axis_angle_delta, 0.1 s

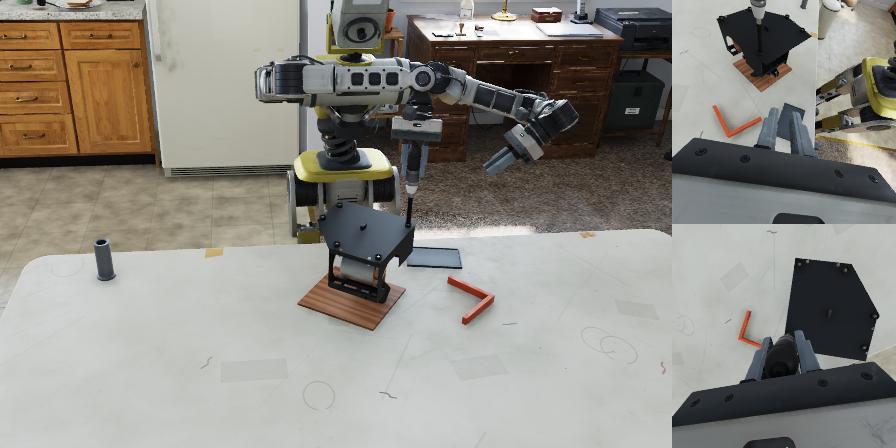R 462 63 340, 32 -10 -94, -30 -95 0, 30. L 380 287 299, -3 -76 -65, -100 4 0, 17. Base. Camera 1886 -377 1037, -85 16 -49, 17 99 3

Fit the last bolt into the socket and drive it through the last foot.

right position: -0.1 0.0 -0.1; gripper: 0.0
left position: 0.0 0.0 0.0
